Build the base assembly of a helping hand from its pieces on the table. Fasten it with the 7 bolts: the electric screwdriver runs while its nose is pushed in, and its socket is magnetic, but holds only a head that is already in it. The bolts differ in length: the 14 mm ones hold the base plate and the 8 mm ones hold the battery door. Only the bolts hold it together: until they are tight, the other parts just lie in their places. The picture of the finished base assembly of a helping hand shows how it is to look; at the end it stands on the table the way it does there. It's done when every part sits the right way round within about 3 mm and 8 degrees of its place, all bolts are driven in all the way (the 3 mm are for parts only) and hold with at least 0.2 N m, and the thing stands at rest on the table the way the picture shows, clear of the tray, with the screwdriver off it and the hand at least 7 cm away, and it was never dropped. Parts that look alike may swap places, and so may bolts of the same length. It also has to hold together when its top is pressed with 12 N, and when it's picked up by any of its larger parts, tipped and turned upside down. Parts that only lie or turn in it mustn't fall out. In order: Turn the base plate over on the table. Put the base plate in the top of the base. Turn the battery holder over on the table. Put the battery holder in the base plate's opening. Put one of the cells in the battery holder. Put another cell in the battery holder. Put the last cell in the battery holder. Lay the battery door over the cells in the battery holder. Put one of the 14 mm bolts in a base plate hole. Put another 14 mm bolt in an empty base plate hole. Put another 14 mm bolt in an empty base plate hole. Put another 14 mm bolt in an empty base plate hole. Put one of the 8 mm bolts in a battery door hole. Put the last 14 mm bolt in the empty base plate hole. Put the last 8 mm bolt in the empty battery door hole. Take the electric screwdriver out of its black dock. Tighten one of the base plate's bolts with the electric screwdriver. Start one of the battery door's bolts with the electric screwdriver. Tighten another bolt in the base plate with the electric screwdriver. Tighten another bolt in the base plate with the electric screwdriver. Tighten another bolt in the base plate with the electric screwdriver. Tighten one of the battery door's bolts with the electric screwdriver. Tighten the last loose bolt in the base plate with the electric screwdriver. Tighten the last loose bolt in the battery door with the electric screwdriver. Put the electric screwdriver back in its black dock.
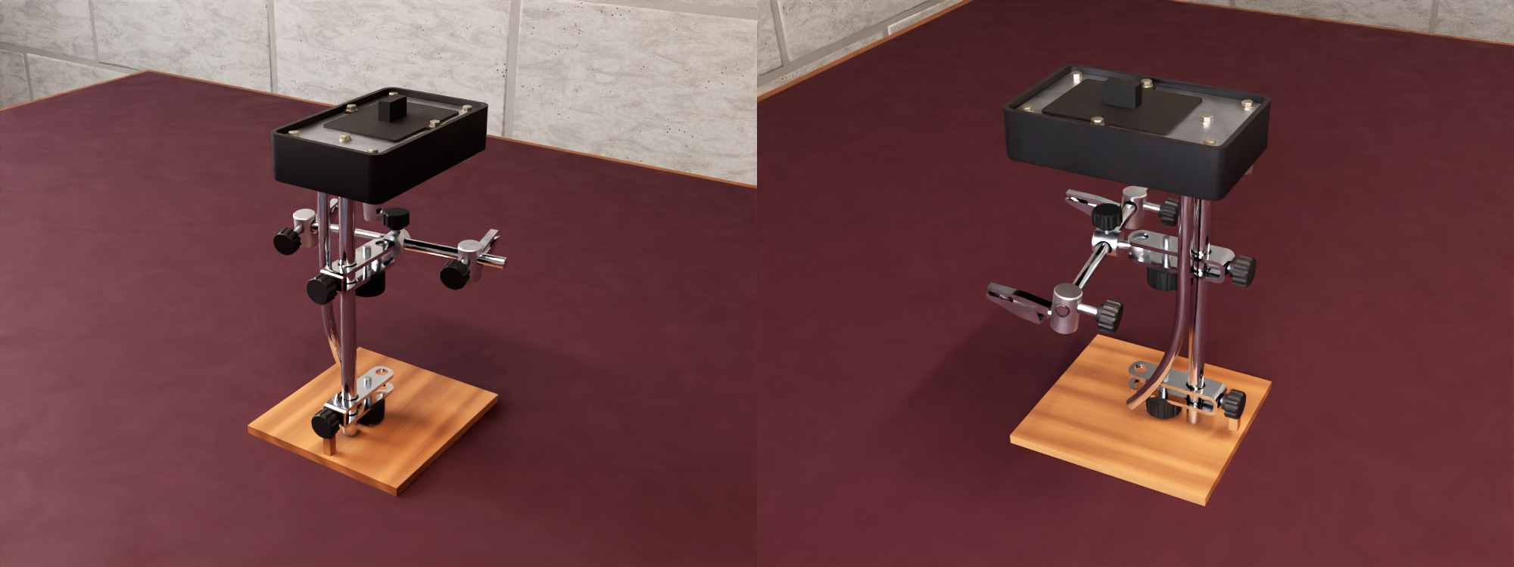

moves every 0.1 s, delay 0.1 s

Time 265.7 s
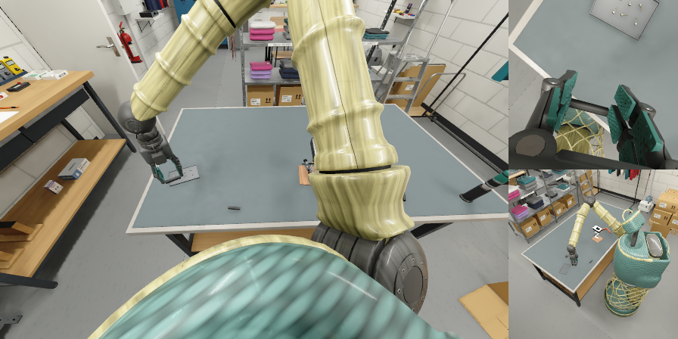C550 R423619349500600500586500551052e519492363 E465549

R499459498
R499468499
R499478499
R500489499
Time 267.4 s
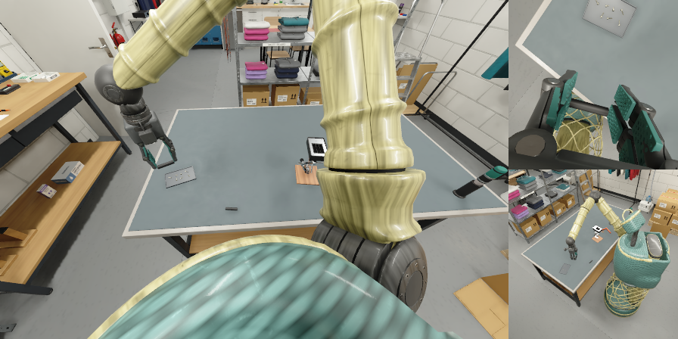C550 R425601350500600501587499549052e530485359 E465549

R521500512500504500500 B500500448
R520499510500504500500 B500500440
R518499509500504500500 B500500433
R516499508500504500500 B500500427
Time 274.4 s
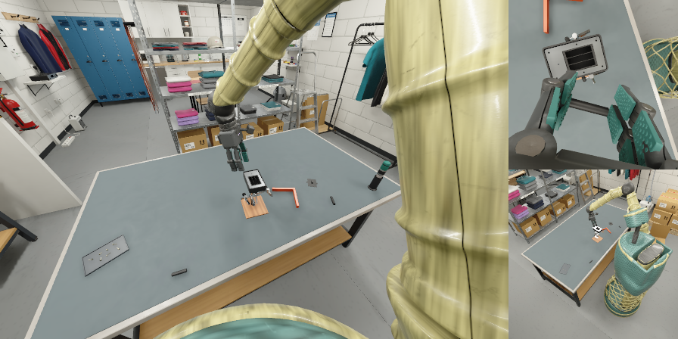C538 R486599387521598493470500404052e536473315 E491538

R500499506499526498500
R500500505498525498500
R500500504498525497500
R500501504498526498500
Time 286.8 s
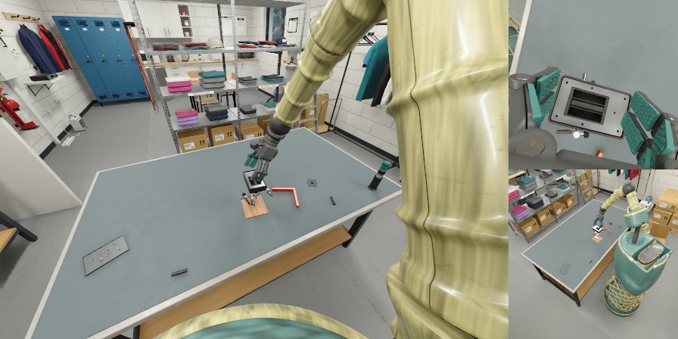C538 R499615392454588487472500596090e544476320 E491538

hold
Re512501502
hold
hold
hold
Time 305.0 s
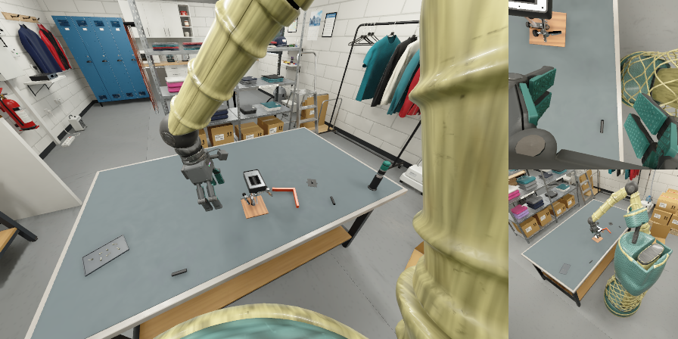C538 R468603345522598504518500402094e537466304 E491538

R489514488498475505500
R487519486497475506500
R485526484497475507500
R484534483496479507500e498518528
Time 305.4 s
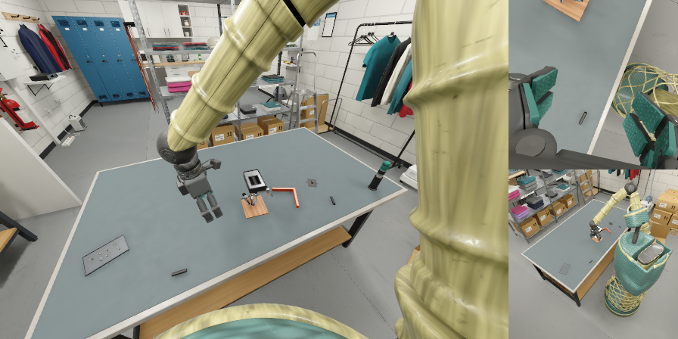C538 R463611339511599507554500416095e539470312 E491538

R483540483496486506505
R483546483495491506503
R483549484495495506500
R483549485495497506500e474529527
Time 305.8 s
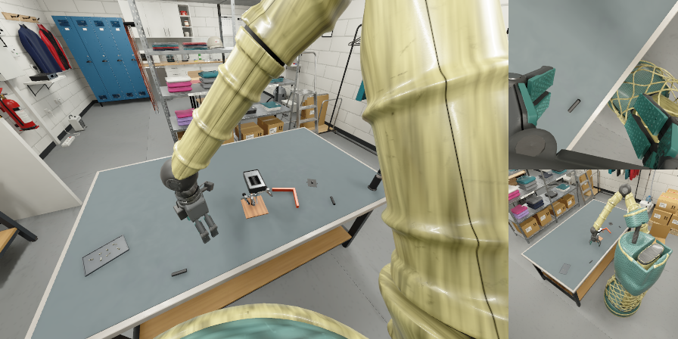C538 R455631331502600501567500426098e530480323 E491538

R484548484495497506500
R485548484495497506500
R485550483495498506500
R485549484495498506500
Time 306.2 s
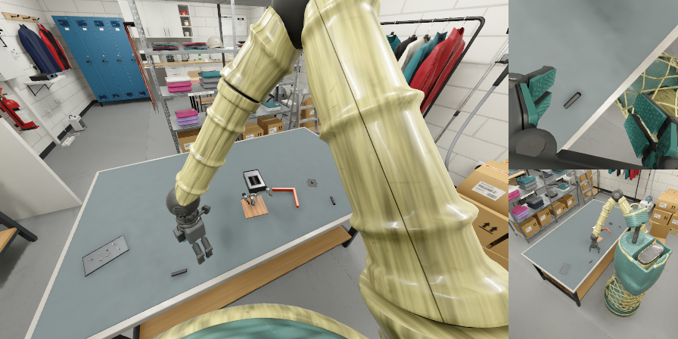C538 R449649325495600494571500429098e521490331 E491538

R486546485495498505505
R490538489496498504500
R495529494
R498518498500500501496
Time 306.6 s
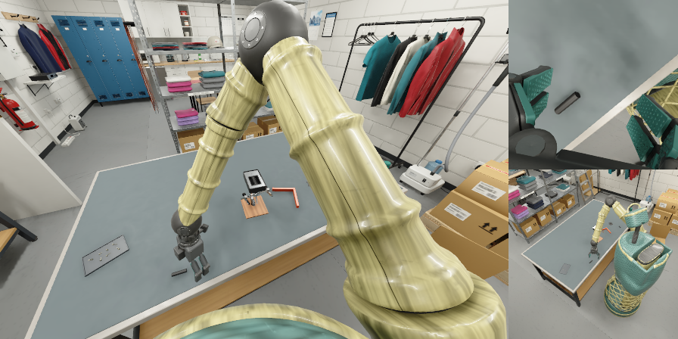C538 R444669319489599487573500432103e506507339 E491538

hold
R500501500
hold
hold
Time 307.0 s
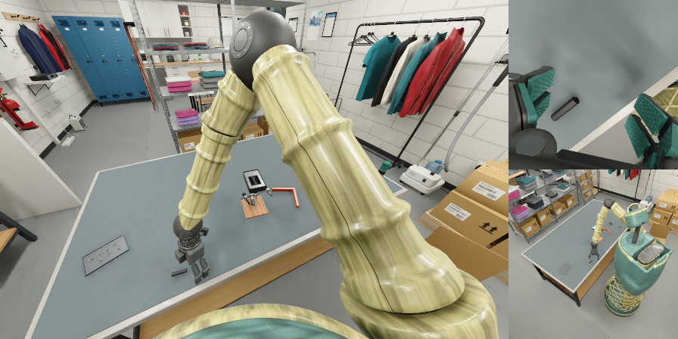C538 R443671319488599488573500432099e504507338 E491538

R500500500
hold
hold
hold
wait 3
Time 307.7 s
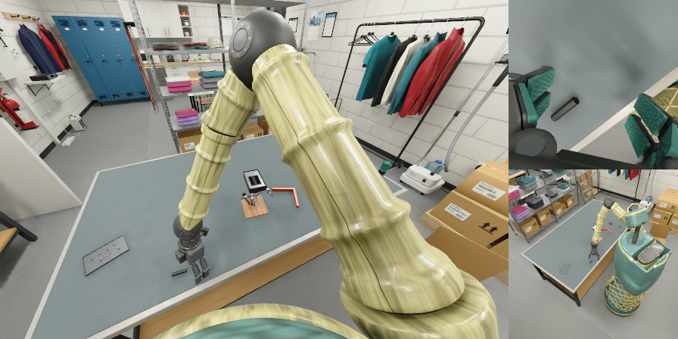C538 R444671319488599488573500432099e504507338 E491538

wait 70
R499500499500499500500
R498500499500496500500
R496500498500492500496
R495499496501488499500
R494499495502486498493
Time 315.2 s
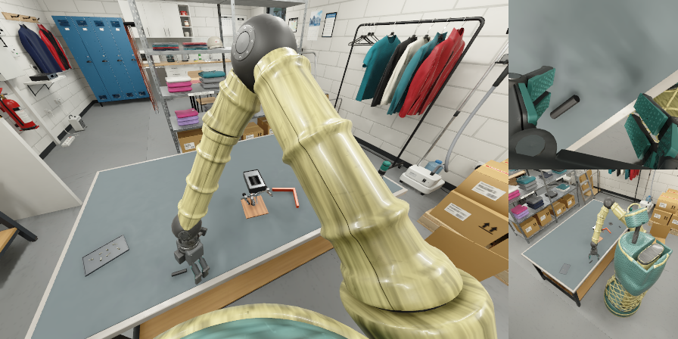C538 R443671319489599487578500437099e505509340 E491538

R492499495502484499500
R492499495502483499497
R492499495503483499500
R492499495503483499497
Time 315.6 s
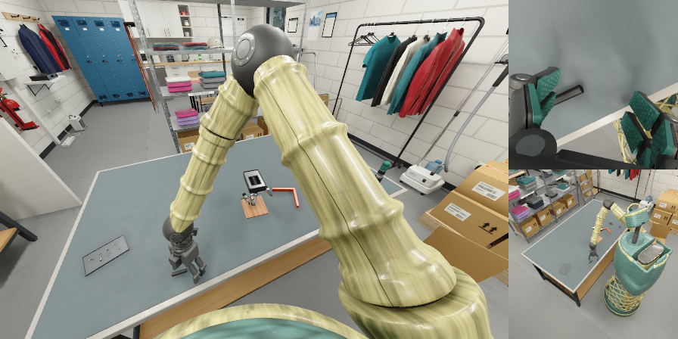C538 R440671317494599488590500457088e504512341 E491538

R493499495503483499500
R493499496503483499497
R493499496503483500500
R493499495503483500497
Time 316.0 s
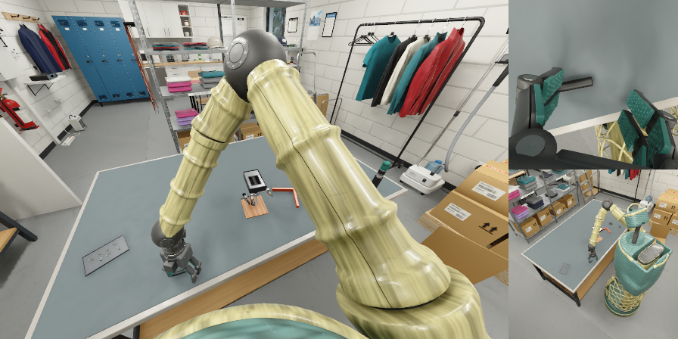C538 R436670314499600492599500486082e500513340 E491538

R493499495503483500500
R493500496503483500497
R494500497503483500500
R494500497502484500500
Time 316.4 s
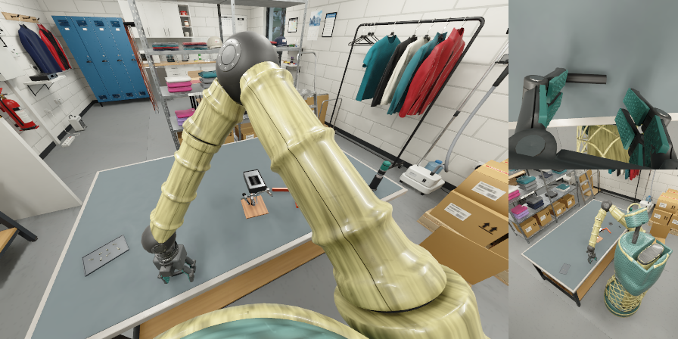C538 R433670313500600496600500509074e497514339 E491538

R495500497502487501500
R496503498501491501500
R498507499501495500500
R500507500500498500503
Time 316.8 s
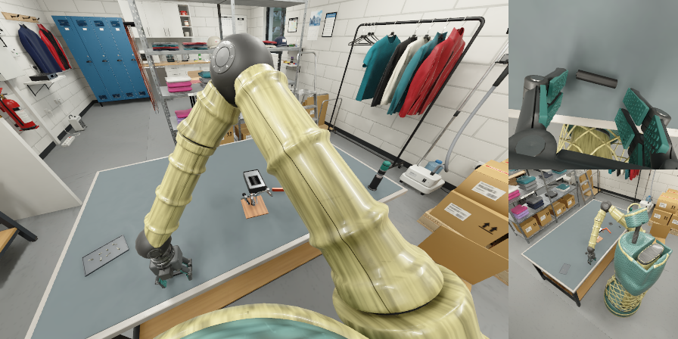C538 R431671312500600499596500529074e494515338 E491538

R500504499
R500500500500500500496
hold
hold
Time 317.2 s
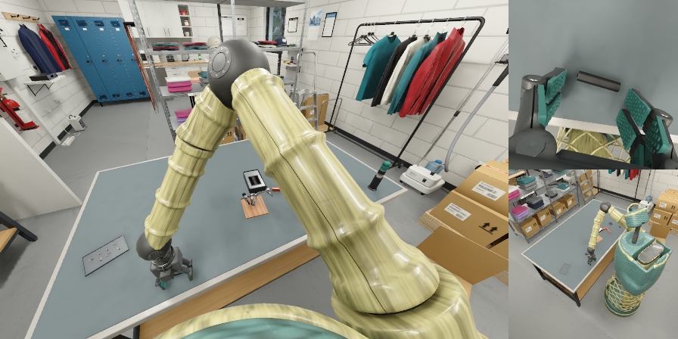C538 R431672312500600499595500531072e494516338 E491538

hold
hold
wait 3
Re481484476
hold
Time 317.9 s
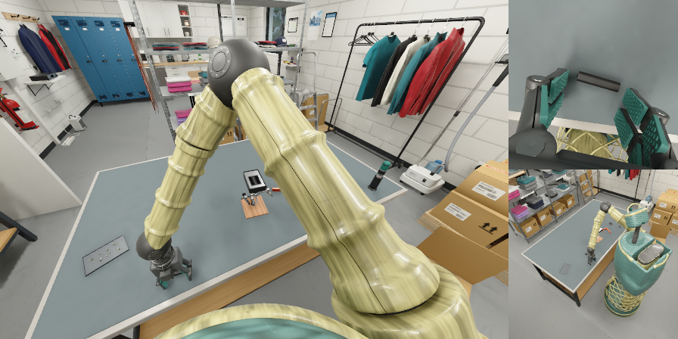C538 R431672312500600499595500530072e494516338 E491538

hold
hold
hold
hold
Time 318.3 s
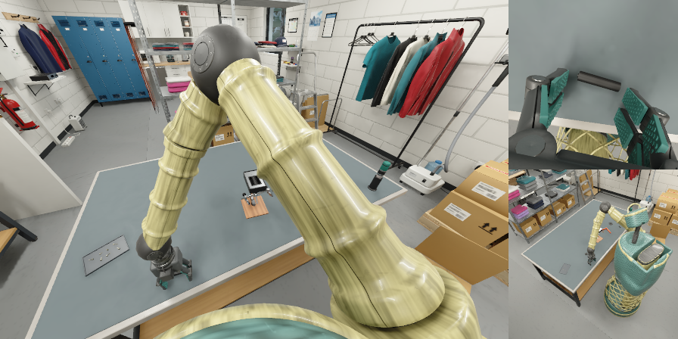C538 R431673311500600499595500530072e489512332 E491538

hold
R500500499
R499500499
hold
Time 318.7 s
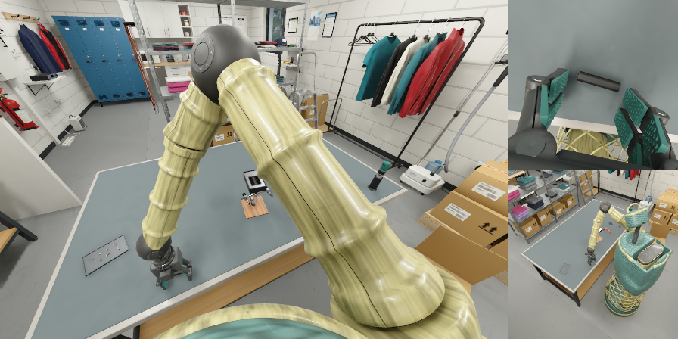C538 R431673311500600499595500530072e489512332 E491538

R499500499
hold
hold
hold
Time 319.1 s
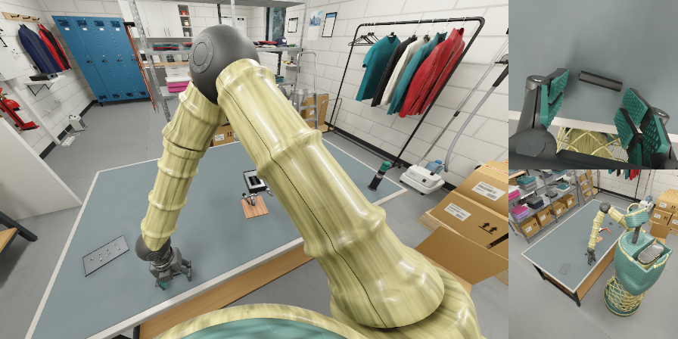C538 R430673311500600499595500530072e489512332 E491538

Re502501502
hold
hold
hold
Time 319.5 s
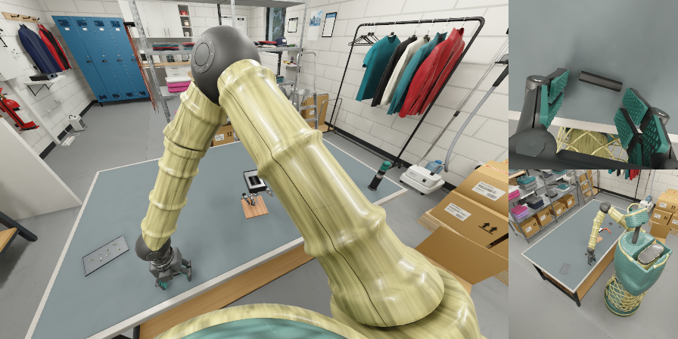C538 R430673311500600499595500530072e489512332 E491538

hold
hold
R500500500500500500477
hold
hold
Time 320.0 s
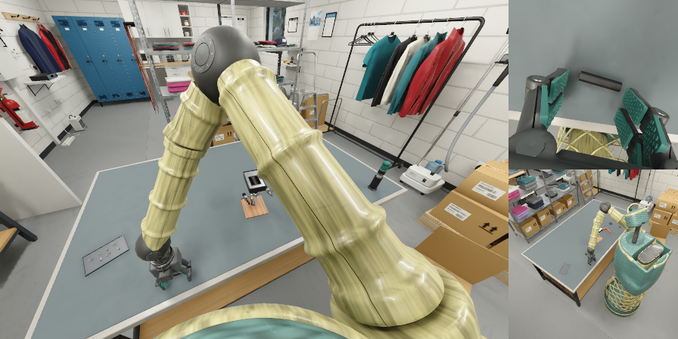C538 R430673311500600499595500530066e489512332 E491538

hold
hold
R500500500500500500494
hold
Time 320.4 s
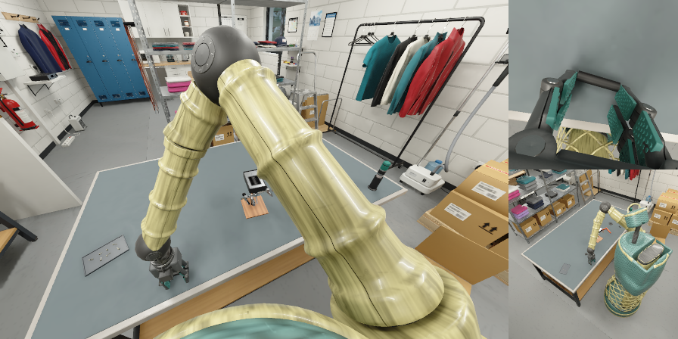C538 R430673311500600499595500530053e489512332 E491538

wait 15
R500498500
R501492499e510499506
R502483500501501500500e522498513
R507473508499506500500
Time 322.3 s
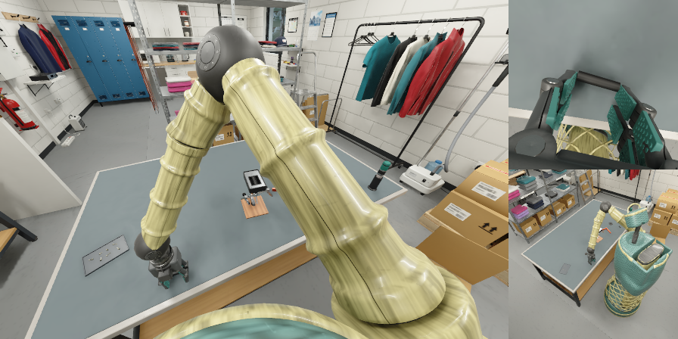C538 R431669311500600500595500530053e494511335 E491538

R512466517497511499500
R517463525495515499500
R521462529493518499500
R524463531493518499500e559489515
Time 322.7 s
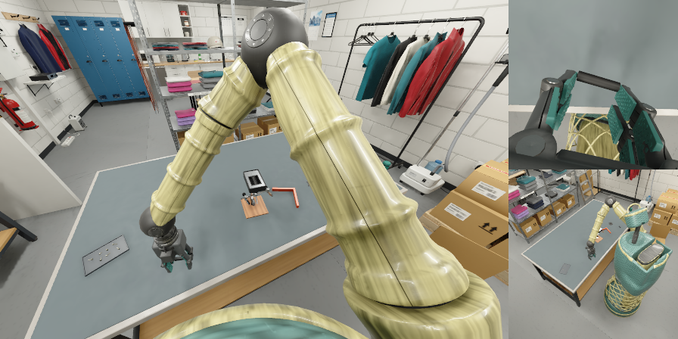C538 R437655319500600495599501512053e509507340 E491538

R525463531493519499500
R523463530493519500500
R522463531493519501500
R523463531493519501500
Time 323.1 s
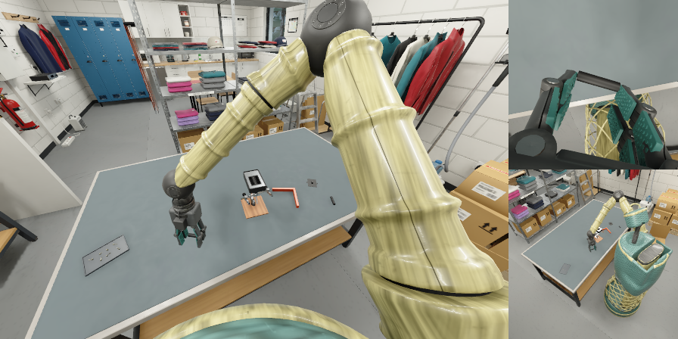C538 R448636334496599483598501480053e542502346 E491538

R525463531493519501500
R525465531494519501500
R526467532494519502500
R528467534494519503500
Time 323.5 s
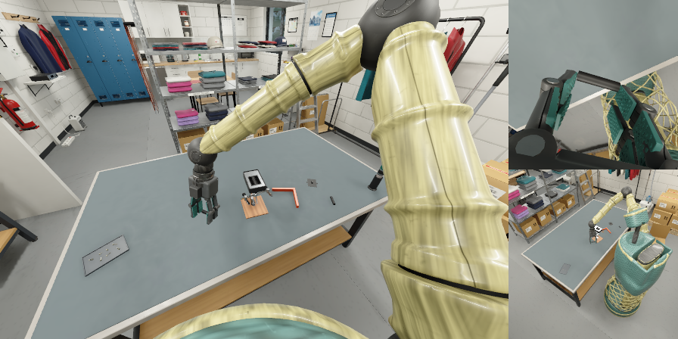C538 R458622346488597477590500455053e560500345 E491538

R531469535494519504500
R532473536495520504500
R532478538495520504500
R532487539495520504500
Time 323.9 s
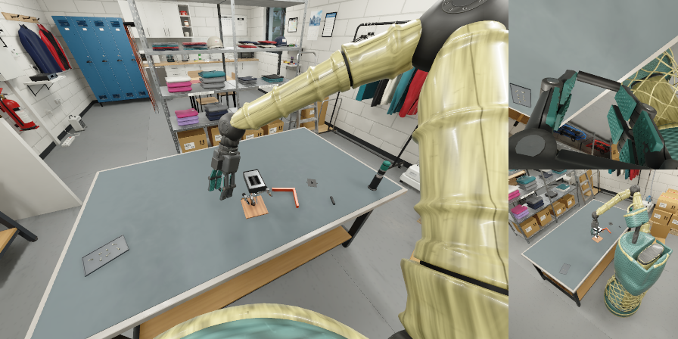C538 R474608365473593474569500428053e589500340 E491538

R532497539496520505500
R533504538496520505500
R534508538497519505500
R530513535498517505500e532520498
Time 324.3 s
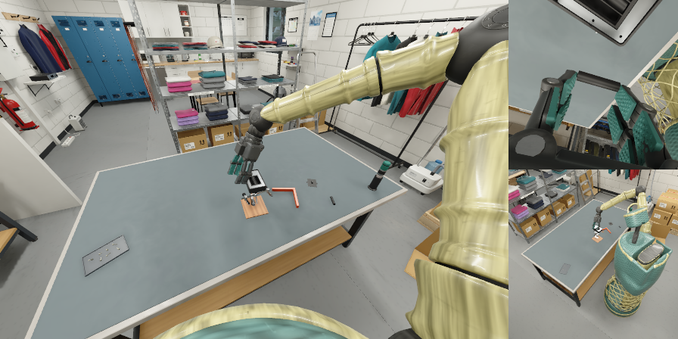C538 R487609380460589478548499412053e602505338 E491538

R526518530498516505500
R516520519499510503500
R506519508500504501500
R499512501501501500500
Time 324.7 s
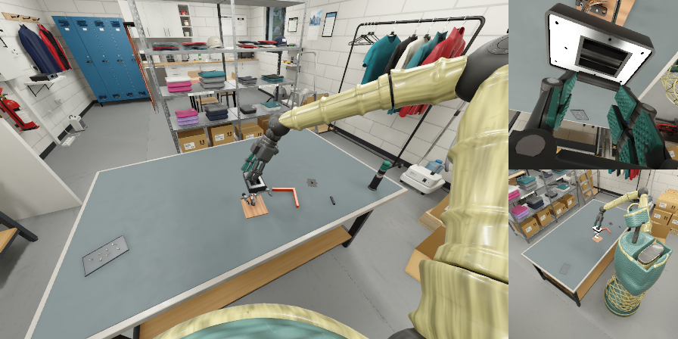C538 R496616390451586484530499405053e612513337 E491538

R498503499
hold
hold
hold
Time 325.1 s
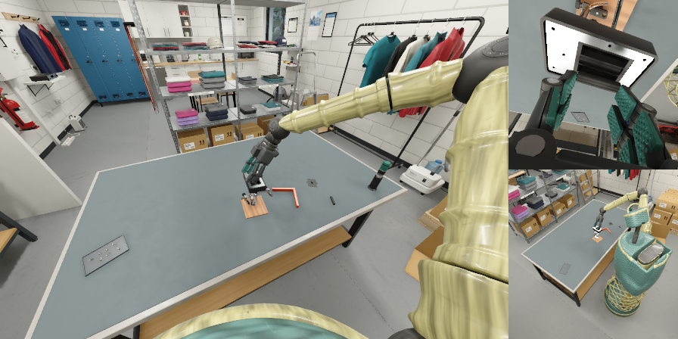C538 R496618391451586485530500405053e612514338 E491538

hold
hold
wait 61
R499501500
R498504501500501500500
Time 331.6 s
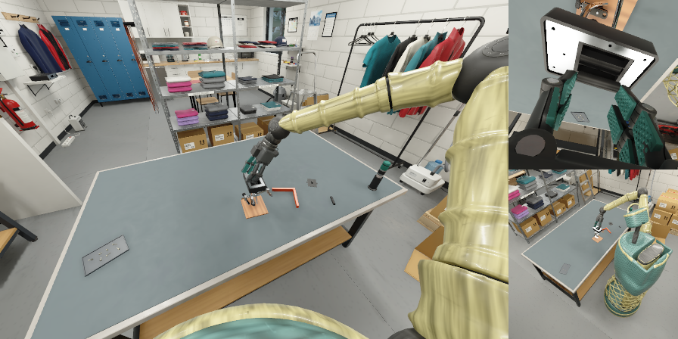C538 R496618391451586485530500405053e613514338 E491538

R498506501500502500500
R499506501
R499505500
R499503499
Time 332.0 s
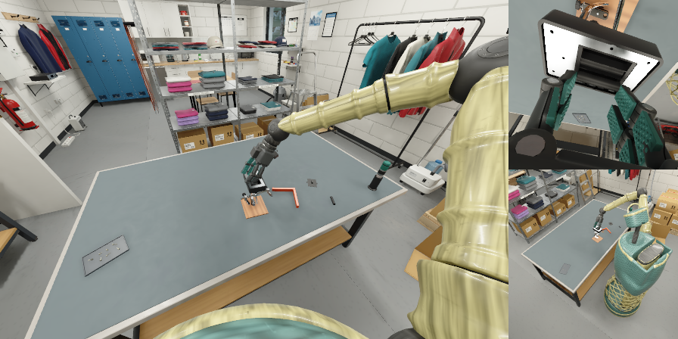C538 R496621391451586485528500404053e612515339 E491538

hold
R500500499
hold
R500501500
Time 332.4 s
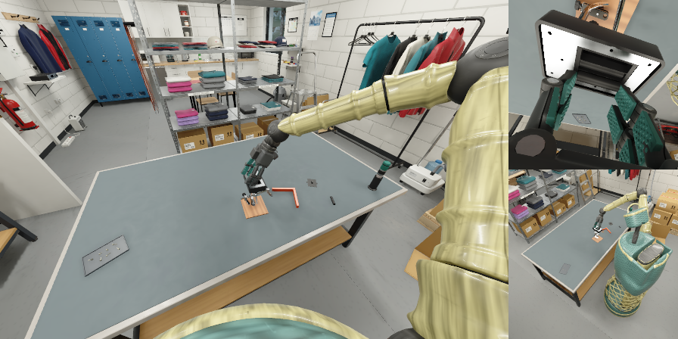C538 R496621391451586486528500404053e612515339 E491538

hold
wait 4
Re495493498
hold
hold
